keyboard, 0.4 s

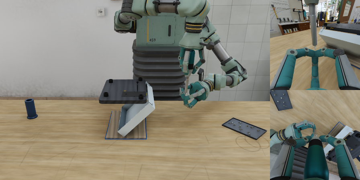R 209 264 870, -5 100 1, -100 -5 -2, 23, tips 0 -19 146, 18 11 146, -16 9 146. L 201 388 866, -73 8 -68, -62 -48 62, 0, tips 0 7 132, 6 -3 132, -6 -3 132. Base. Camera 515, 0 37 93, 100 1 0

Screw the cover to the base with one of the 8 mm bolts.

R> a12 r17 s6 e1 x15 L> d16 f6 w9 i1 l1 thumb 0 1 1 index 1 -1 2 middle -1 -1 1
